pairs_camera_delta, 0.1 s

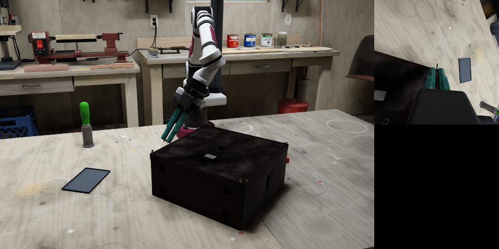R -55 35 936, -51 85 11, -83 -52 20, 6. Camera 553, 0 -94 -34

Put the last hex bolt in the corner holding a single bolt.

position x=+42 y=-2 z=-2 rotation rx=+5.2 ry=-17.5 rz=+0.8 grip=-6
